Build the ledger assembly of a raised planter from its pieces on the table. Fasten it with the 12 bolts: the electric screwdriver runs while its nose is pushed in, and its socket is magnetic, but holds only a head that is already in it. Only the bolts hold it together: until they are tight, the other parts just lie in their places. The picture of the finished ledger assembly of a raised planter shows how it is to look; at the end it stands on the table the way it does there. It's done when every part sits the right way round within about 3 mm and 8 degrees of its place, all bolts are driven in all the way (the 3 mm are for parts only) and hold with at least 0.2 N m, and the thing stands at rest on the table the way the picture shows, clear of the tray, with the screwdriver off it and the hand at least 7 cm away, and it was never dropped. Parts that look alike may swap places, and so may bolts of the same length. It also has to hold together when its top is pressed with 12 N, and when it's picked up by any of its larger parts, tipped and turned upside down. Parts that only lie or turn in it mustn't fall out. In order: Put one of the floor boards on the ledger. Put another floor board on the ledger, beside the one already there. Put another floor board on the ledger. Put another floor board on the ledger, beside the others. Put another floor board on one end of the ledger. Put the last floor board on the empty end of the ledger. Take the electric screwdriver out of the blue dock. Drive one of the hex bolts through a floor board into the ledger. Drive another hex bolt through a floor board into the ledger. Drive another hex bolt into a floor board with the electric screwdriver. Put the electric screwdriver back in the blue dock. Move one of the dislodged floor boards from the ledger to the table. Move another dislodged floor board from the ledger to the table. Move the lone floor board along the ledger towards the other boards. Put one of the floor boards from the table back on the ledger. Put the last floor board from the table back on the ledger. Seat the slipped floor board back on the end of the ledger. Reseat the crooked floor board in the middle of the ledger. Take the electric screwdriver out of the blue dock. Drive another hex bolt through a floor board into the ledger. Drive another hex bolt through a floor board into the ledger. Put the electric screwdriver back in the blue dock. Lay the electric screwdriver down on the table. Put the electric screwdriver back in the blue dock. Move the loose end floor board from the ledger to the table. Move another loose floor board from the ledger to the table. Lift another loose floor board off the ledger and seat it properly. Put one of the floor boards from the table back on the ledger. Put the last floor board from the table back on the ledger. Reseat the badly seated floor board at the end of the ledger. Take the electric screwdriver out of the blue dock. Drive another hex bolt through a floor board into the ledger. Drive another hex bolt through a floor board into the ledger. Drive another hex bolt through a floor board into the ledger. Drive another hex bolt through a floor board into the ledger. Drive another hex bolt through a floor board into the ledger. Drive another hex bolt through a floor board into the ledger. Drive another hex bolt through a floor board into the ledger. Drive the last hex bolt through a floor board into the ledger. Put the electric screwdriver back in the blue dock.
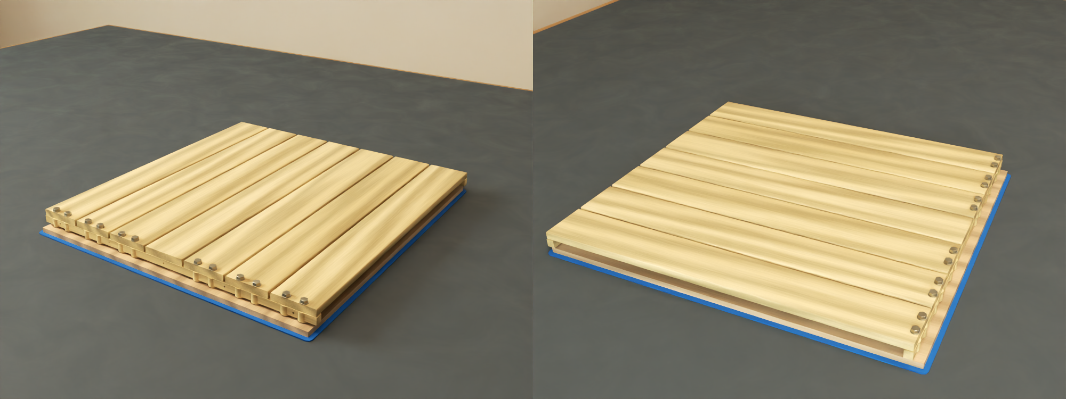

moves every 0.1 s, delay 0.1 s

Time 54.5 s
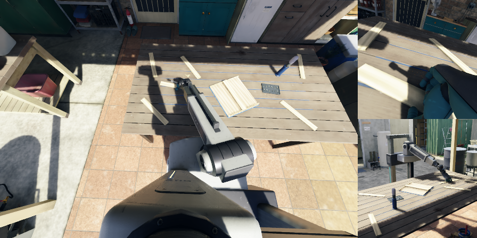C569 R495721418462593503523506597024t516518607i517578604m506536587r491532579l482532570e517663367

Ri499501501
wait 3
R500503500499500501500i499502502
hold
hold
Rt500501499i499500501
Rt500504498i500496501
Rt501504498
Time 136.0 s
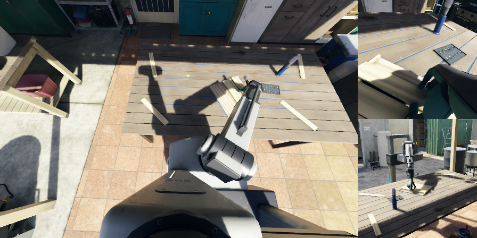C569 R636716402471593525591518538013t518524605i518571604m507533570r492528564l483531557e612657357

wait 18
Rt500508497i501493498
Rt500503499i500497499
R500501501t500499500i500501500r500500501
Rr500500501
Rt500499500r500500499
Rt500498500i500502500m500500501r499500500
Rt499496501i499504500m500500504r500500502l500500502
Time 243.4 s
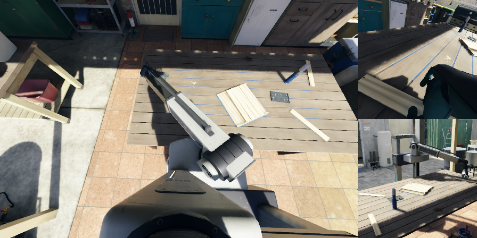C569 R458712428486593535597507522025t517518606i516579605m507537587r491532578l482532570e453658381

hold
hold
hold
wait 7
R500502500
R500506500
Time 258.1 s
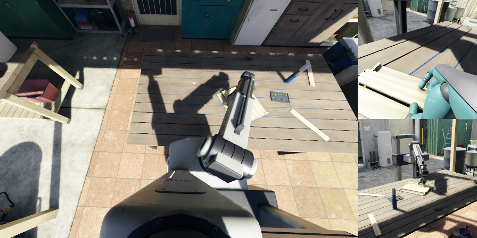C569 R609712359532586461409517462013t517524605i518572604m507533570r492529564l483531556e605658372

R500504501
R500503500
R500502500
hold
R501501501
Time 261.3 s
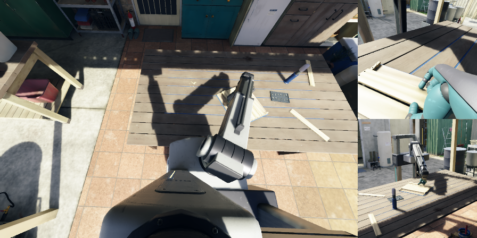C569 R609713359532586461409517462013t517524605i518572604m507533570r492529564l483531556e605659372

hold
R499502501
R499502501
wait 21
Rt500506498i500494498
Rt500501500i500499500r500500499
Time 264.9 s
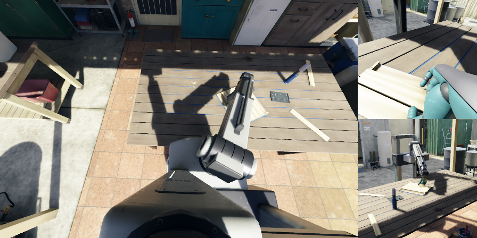C569 R608714359532586461409517462024t516518606i516578605m507536584r491530575l482532566e605659372

Rr500501502l500501502
R500496500m500501501l500500503
R500490501l500500503
R500486501
R499486501
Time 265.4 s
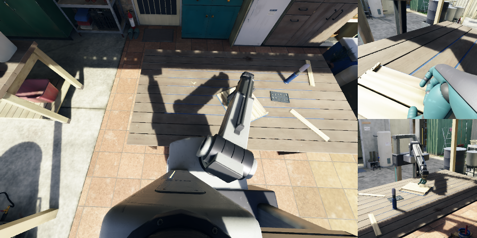C569 R608711359532586461409517462024t516518606i516578605m506536586r491532578l482532570e605656372

R499491501
hold
hold
hold
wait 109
B500496500
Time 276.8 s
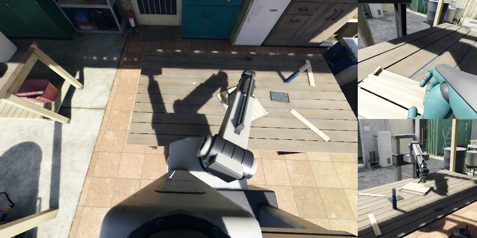C569 R608708360532586461409517462024t516518606i516578605m506537586r491532578l482532570e604654372

B500490500
R502501500 B499484500
B498479499
B498473499
B498467499
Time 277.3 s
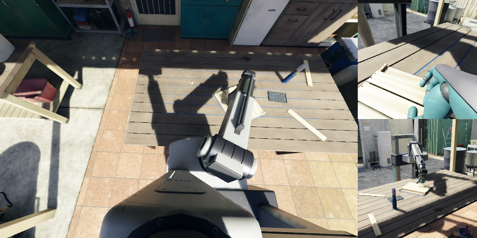C569 R611711354531586460408517465024t516518606i516578605m506537586r491532578l482532570e609657367

B498461499
B497457499
B497452499
B496448499
B496443499
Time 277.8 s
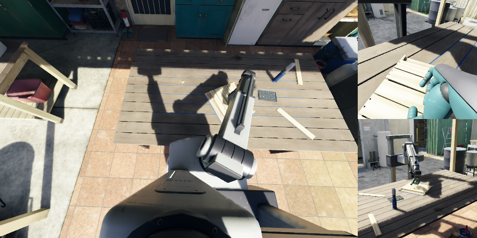C568 R617707364533586461409517461024t516518606i516578605m506537586r491532578l482532570e613653376

B496440499
B496438499
B496435499
B496433499
B495431498
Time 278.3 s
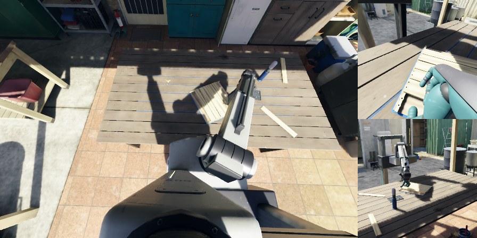C569 R617709360532586461409517462024t516518606i516578605m506537586r491532578l482532570e618656372

B495431498
B495430499
B496430499
B496431498
B495431498
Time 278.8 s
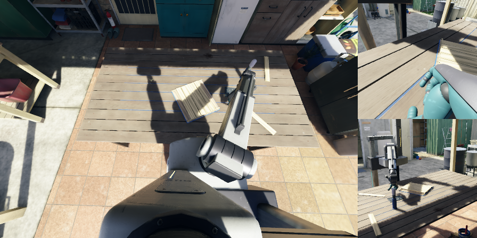C570 R622714354532586461409517462024t516518606i516578605m506537586r491532578l482532570e619660367

B495434499
B496436499
B496439499
B496442499
B496447499
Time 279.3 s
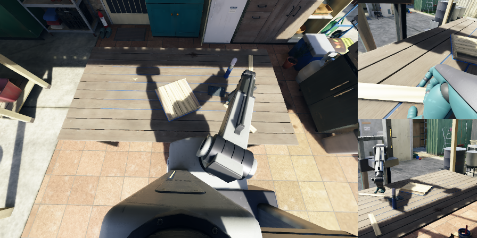C568 R621709361532586461409517462024t516518606i516578605m506537586r491532578l482532570e617655374

B497449499
B497455499
B497460499
B498465499
B498470499
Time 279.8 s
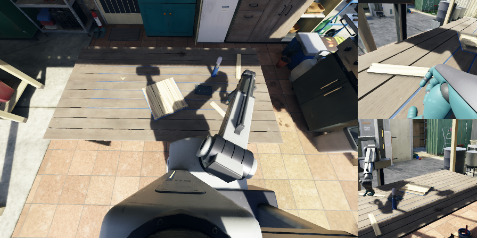C569 R614710360532586461409517462024t516518606i516578605m506537586r491532578l482532570e612656373

B498476499
B499482500
B500487500
hold
hold
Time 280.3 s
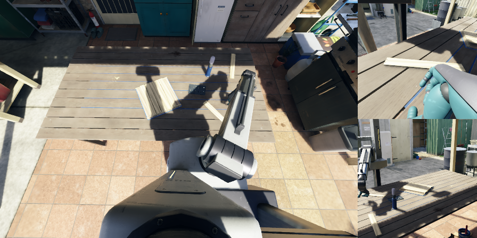C569 R611711361532586461409517462024t516518606i516578605m506537586r491532578l482532570e608657374

hold
hold
hold
hold
hold
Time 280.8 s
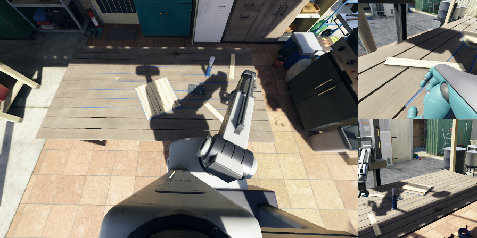C569 R611711360532586461409517462024t516518606i516578605m506537586r491532578l482532570e607657373

hold
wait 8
R496498501501499500500i500501500
R489494503502498501500
R480492505504495503500
R471492506506492505500
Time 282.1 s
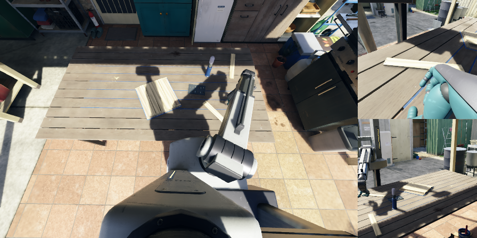C569 R607710361532588464410517460025t516518606i517579605m506537587r491532578l482532570e602655373

R465494506508489506500
R461496506510488507500
R458498505510488508500
R457498504509488509500
R457499502509488510500
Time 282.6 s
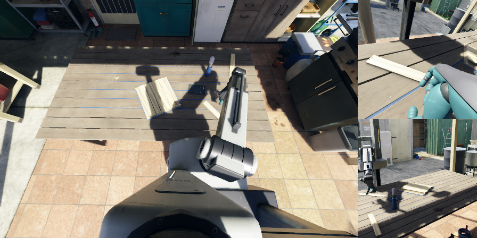C569 R584707366525596488420514442025t516518606i517579605m506537587r491532578l482532570e583649369

R457499501509488510500
R456501500509488510500
R456503501508488511500
R455505500508488511500
R455506499508488511500
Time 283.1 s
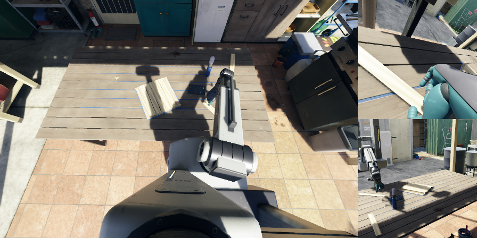C569 R562708366510599506431511428025t516518606i517579605m506537587r491532578l482532570e566648363

R455508497507488512500
R456510496506488512500
R461512495505489512500
R467513496504490511500
R476514497503493508500
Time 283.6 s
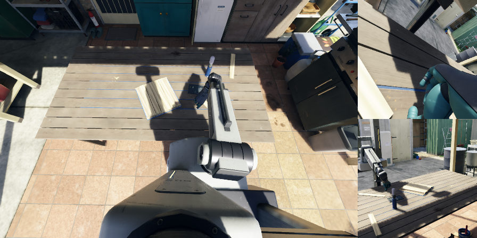C569 R538713364488598517446508416025t516518606i517579605m506537587r491532578l482532570e553653358

R484516499
R492513499
R498506500
hold
R501500501
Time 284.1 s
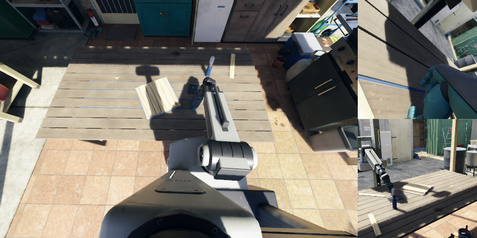C569 R532719364483597518450507414025t516518606i517579605m506537587r491532578l482532570e550657358

hold
hold
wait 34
B498505500
B494512500
B490520500
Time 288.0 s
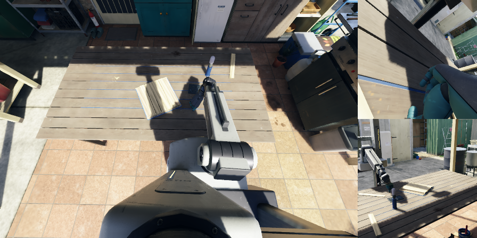C569 R530719363482597518450507414025t516518606i517579605m506537587r491532578l482532570e547657357

B486527501
B483534501
R499500500 B481539501
B478544501
B477546500
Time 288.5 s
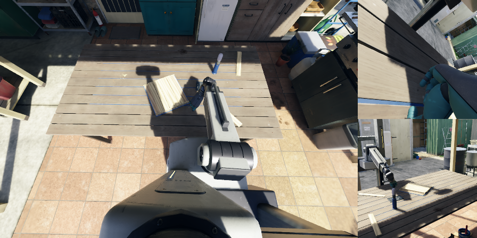C568 R525717366483597518449507414025t516518606i517579605m506537587r491532578l482532570e543655359

B476549500
B476549501
B477547501
B479544501
B481540501
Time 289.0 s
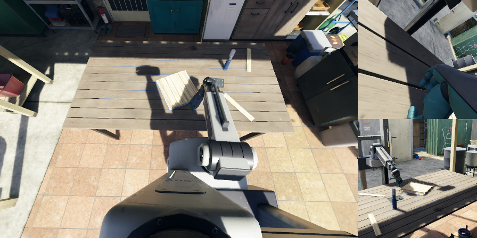C568 R525714361483597518450507414025t516518606i517579605m506537587r491532578l482532570e545653356

B483534501
B486527500
B489521500
B494513500
hold
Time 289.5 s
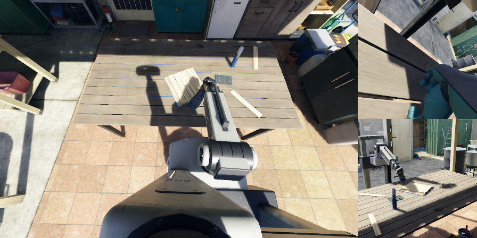C569 R535719365483597518449507414025t516518606i517579605m506537587r491532578l482532570e554658359

hold
hold
hold
hold
hold
